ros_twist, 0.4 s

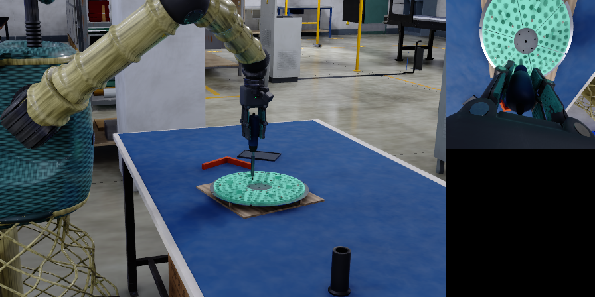R 697 -2 189, 0 1 -100, -99 -15 0, 34. Base. Camera 370 -1765 646, 12 95 -27, 99 -13 0

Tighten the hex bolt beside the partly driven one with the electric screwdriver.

twist: {linear: {x: -0.002, y: 0.000, z: 0.006}, angular: {x: 0.00, y: 0.00, z: 0.00}}
gripper: {position: 0.024}
cmd_vel: {linear: {x: 0.000, y: 0.000}, angular: {z: 0.000}}
